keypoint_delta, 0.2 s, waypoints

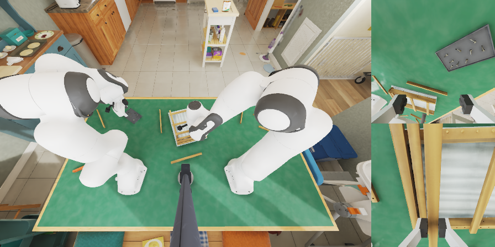R 51 802 413, 1 100 0, -26 0 97, 15. L -438 738 534, 28 95 -12, -31 21 93, 80. Head 0 60. Camera 1656, 0 87 50, 100 0 0

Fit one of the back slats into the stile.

R500519498501500503502500494 L469512478473500507469514503 E500500
